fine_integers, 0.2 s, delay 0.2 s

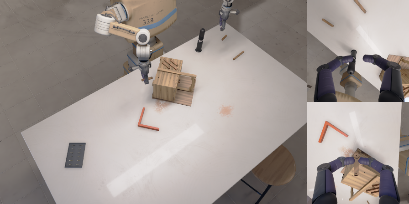R 426 -322 975, 0 0 -100, -95 31 -1, 7, tips 0 -15 129, 0 9 130. L 385 325 1008, 1 0 -100, 78 -63 1, 22, tips 0 19 130, 0 -19 131. Base. Camera 1190 -822 2135, -44 33 -84, 59 81 0
42647,-32209,97519,-18435,25426,-89,707,0,-1488,12915,0,879,13003,38511,32507,100762,28318,13561,122,2179,0,1946,12984,0,-1893,13054,0,0,0

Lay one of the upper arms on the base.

42643,-31985,97576,-18433,25422,-86,0,0,-750,12537,0,-362,12232,38512,32707,100696,28303,13550,107,2179,0,1973,12984,0,-1903,13047,6,9419,-5
